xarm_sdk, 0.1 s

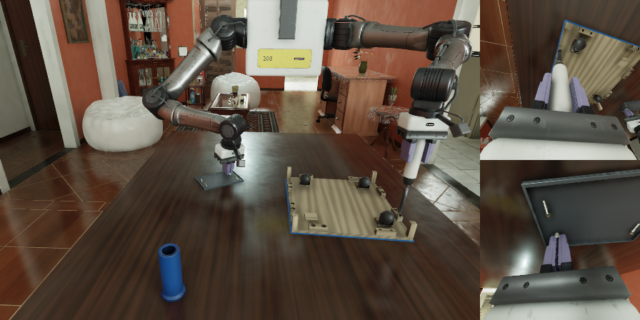R 322 -214 19, -18 -12 -98, 56 -83 0, 2. L 616 269 197, 3 -1 -100, 0 -100 1, 30. Base. Camera 1295 -159 466, -92 -1 -39, -1 100 1
right.set_servo_cartesian([321.9, -214.3, 18.9, 180.0, 12.7, 34.0])
right.set_gripper_position(15)
left.set_servo_cartesian([615.9, 269.2, 196.6, 179.6, -1.6, 0.0])
left.set_gripper_position(269)
base.move(0.0, 0.0, 0.0)

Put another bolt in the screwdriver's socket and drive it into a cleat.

right.set_servo_cartesian([322.0, -214.2, 18.0, 179.9, 12.8, 34.0])
right.set_gripper_position(4)
left.set_servo_cartesian([616.7, 269.7, 196.0, 179.7, -1.6, 0.0])
left.set_gripper_position(10)
base.move(0.0, -0.1, 0.0)
